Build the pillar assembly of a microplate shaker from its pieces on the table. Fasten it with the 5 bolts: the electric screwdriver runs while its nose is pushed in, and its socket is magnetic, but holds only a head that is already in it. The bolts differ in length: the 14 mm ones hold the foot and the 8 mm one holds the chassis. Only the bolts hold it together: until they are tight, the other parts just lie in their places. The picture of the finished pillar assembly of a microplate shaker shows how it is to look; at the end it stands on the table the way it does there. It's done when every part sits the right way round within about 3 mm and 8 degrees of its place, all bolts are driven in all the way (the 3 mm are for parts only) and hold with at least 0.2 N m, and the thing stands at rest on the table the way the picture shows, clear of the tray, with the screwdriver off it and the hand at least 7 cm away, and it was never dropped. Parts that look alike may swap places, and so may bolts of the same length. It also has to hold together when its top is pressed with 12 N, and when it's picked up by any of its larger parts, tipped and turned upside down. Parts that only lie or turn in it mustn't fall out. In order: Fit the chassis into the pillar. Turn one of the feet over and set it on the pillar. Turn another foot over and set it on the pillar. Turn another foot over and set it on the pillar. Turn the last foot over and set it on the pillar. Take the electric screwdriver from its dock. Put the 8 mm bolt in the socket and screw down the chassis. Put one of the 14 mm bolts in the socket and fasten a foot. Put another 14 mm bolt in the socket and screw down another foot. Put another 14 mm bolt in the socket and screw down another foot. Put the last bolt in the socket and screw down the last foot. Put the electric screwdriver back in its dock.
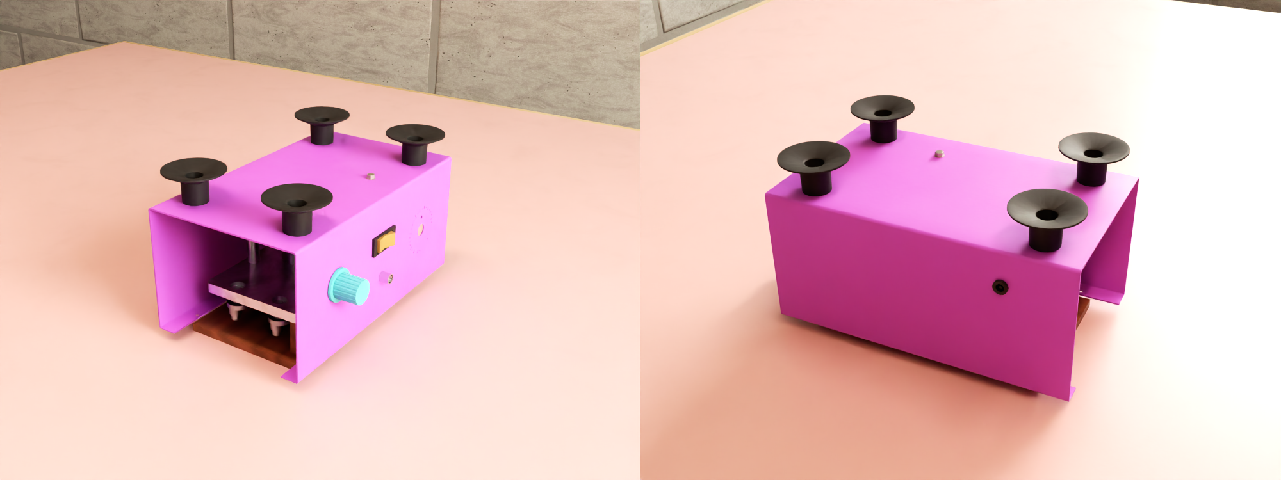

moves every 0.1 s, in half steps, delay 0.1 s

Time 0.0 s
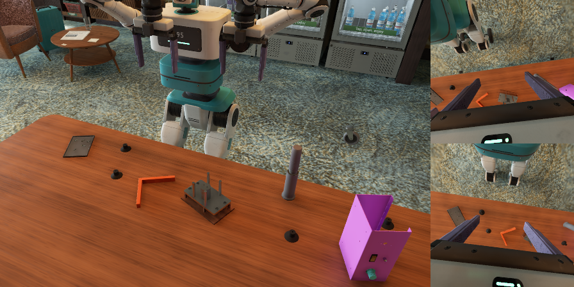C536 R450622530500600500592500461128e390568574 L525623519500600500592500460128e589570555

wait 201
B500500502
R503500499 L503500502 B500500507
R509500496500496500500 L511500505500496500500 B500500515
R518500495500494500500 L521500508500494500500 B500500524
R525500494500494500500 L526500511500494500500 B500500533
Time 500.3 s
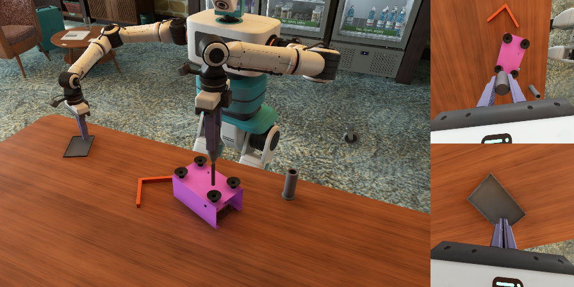C536 R363706541502600499430502572002e391617608 L500636435500600499531501595032e572585454

R594490471484456473500 L489486590502444501500
R603494468481452469500 L489490592503444499500
R607494465477450469500 L488494591501442498500
R612496464471450470500 L484496589501442498500e484470511
R611496466469452471500 L483500591502444501500
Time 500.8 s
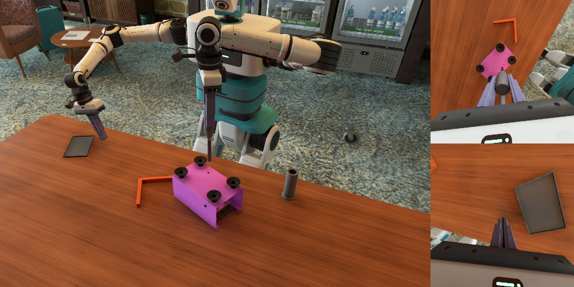C536 R388703534529595490412530536002e392618610 L497633459500600499479501598032e571580456

R607492468468452473500 L485504595502444501500
R604488466464454475500e501512491 L484510594500442500500
R603484463459456474500 L476518591500442500500
R604486462457458475500 L473526585502444501500
R602490462456462477500 L471530576502444501500
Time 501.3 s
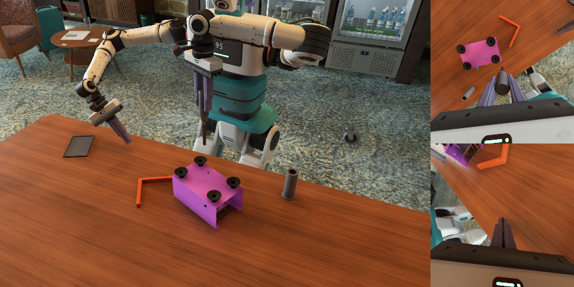C536 R417700524557579480418555482002e392622608 L492635484500600499432501573032e563572459

R600488461452464479500 L470536564502446501500
R600486461449466480500 L467542548500452500500
R601484464447470479500 L472538534500464500500
R602484469446472480500 L482526522502480501500
R602484472445476482500 L491512511502492501500
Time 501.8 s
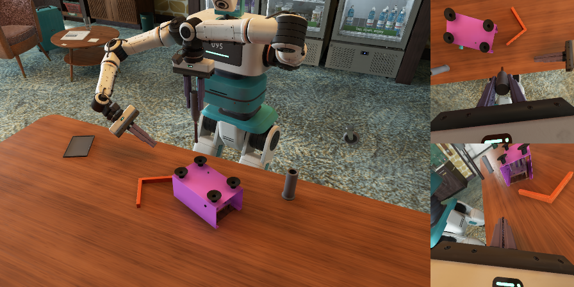C536 R445696514579554473444549434002e394633603 L484646500500600499407501536032e549569464

R601482471443478481500e523552479
R595484470442482483500 L498500499500498500500
R587486467444486484500
R573490475454490487500
R551494482468494491500
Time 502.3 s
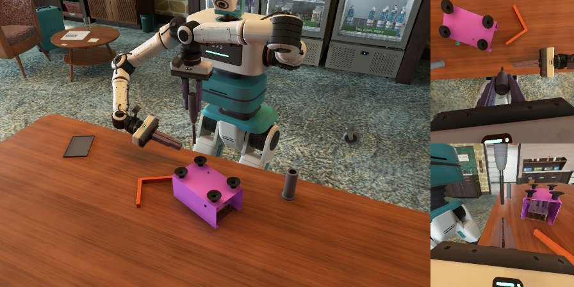C536 R472692506592524469465513407002e402649597 L483648501500600500405500532032e547569464

R527498491482498496500
R511500497
hold
hold
hold
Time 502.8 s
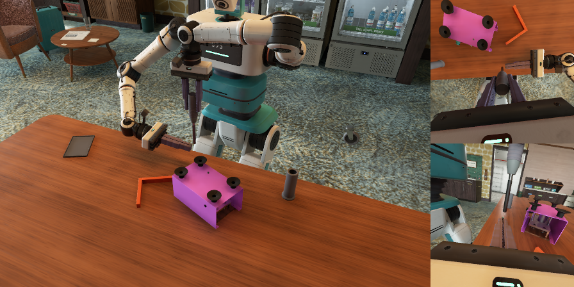C536 R479691504594515468468500405002e406655595 L483648501500600500405500532032e547569464

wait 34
L496500502
L491500506
L485502509
L482502510
L486502508
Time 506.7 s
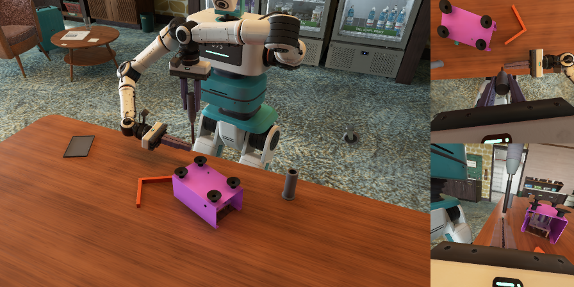C536 R479691504594515468468500405002e406655595 L481648503500600500405500532032e545569465

L491500504
R500498500 L494502501
L497504501
L500506500
L503506499
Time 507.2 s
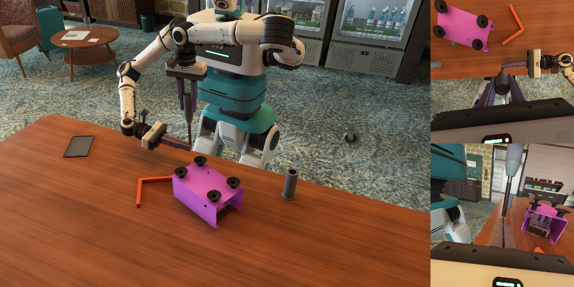C536 R479691504594515468468500405002e406654595 L478649504500600500405500532032e542569465

L502504497
L500502496
L504500498
hold
L503500502
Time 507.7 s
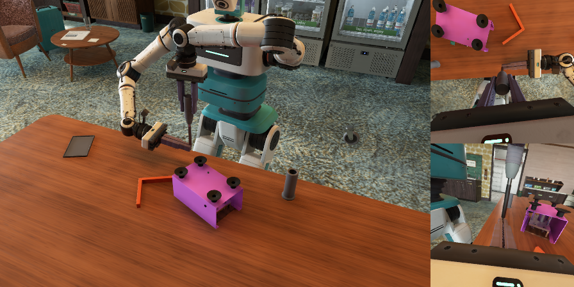C536 R479691504593515468467500405002e406654595 L479650503500600501405499532032e543570465

L500500504
L497500505
L495502504
L494502501
L497500498
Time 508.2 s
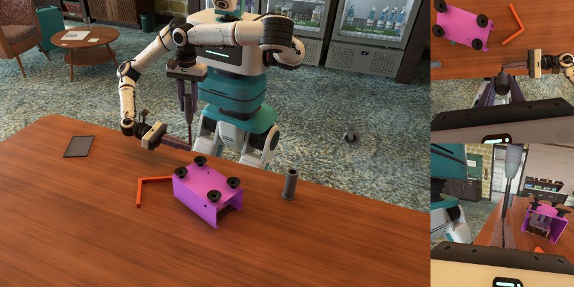C536 R479691504594515468468500405002e406654595 L478650504500600500405500532032e541570465

L500500496
hold
L503500499
L501500503
hold
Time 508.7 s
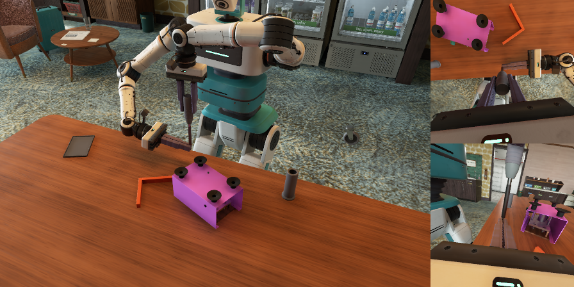C536 R479691504593515468467500405002e406654595 L479650503500600500405500532032e542570465

hold
L500500500
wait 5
L500500500500502500500
L500500500500536500500
L500500500500582500500e499518490
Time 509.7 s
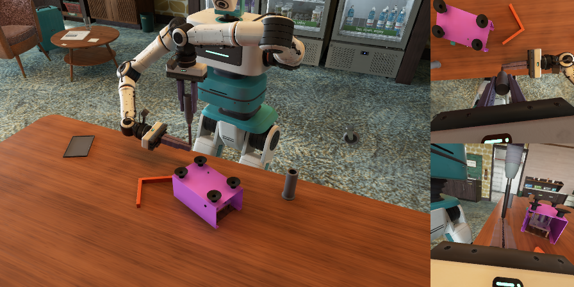C536 R479691504593515468467500405002e406654595 L479650504500600500406500535032e542570465

L500500500500608500500
L500500500502614501500
L500502500500614500500
L500500500500614500500
L500500500500616500500
